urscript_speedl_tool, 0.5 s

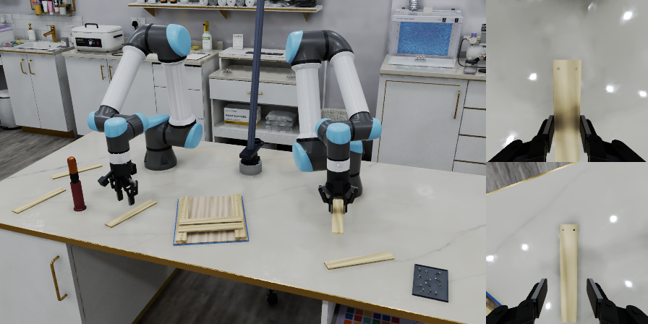R -443 823 1533, 0 100 0, -79 0 61, 57. L 316 825 1444, 5 100 -2, 98 -6 -18, 36. Camera 905, -1 41 91, 100 2 0

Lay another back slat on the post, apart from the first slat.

speedl(in_tool([0.000, 0.005, 0.003, 0.01, 0.01, 0.00]), a=5) # right
rq_move(86) # right
speedl(in_tool([-0.006, -0.237, -0.013, -0.02, -0.04, -0.89]), a=5) # left
rq_move(165) # left
